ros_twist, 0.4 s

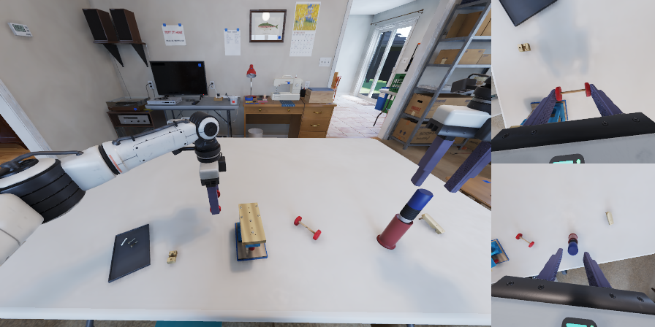R 455 -439 243, 0 0 -100, -35 -94 0, 52. L 555 102 86, 0 -1 -100, 99 16 0, 81. Base. Camera 159 0 486, 84 0 -54, 0 -100 0

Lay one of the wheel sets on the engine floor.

right_twist: {linear: {x: 0.000, y: 0.000, z: 0.000}, angular: {x: 0.00, y: 0.00, z: 0.00}}
right_gripper: {position: 0.052}
left_twist: {linear: {x: -0.010, y: -0.019, z: 0.146}, angular: {x: 0.00, y: 0.00, z: 0.00}}
left_gripper: {position: 0.071}
cmd_vel: {linear: {x: 0.000, y: 0.000}, angular: {z: 0.000}}
